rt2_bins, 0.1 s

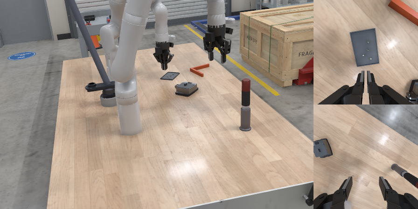R 474 -276 255, 0 0 -100, 50 -87 0, 60. L 334 215 85, 0 0 -100, 70 -72 0, 6. Camera -45 -1741 753, 14 90 -41, 98 -20 -9

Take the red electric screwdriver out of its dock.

0 131 115 128 128 128 146 75 128 128 128 128 128 128 231
